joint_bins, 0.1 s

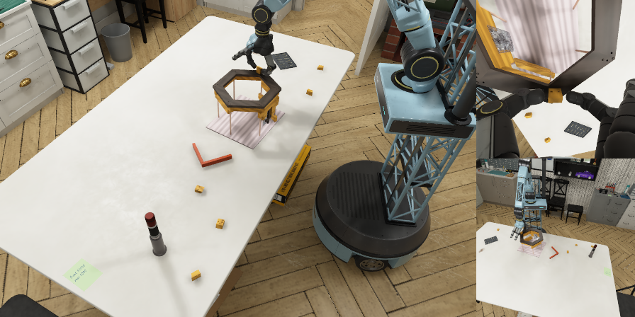R joints 3 29 -8 111 4 38 26, 674 -108 206, 4 -4 -100, 78 -62 5, 36, tips 0 -31 157, 30 124 157, 0 28 160, -30 124 157. Torso joints 506. Base. Camera 581 1306 1154, 9 -67 -73, -99 -13 0

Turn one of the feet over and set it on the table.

128 128 128 128 128 128 128 50 128 130 128 128 128 128 128 125 128 128 128 128 128 128 128 128
